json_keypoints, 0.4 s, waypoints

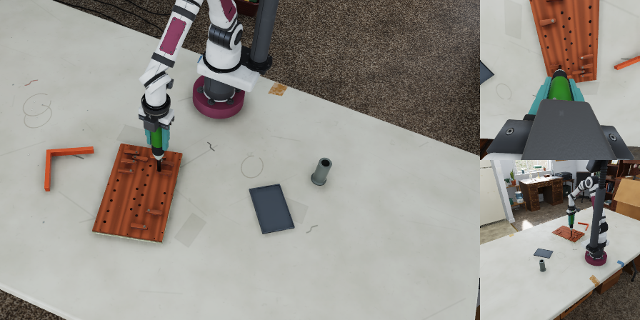R 354 -37 164, 0 0 -100, 1 -100 0, 34. Camera 1062 356 1255, -56 -13 -82, -37 92 11
{"arm": {"points": [354.6, -37.0, 283.8, 354.2, -10.5, 163.7, 354.5, -64.5, 163.9]}}

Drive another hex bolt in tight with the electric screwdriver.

{"arm": {"points": [354.0, -39.4, 286.8, 354.4, -28.4, 166.9, 354.6, -48.8, 166.8]}}
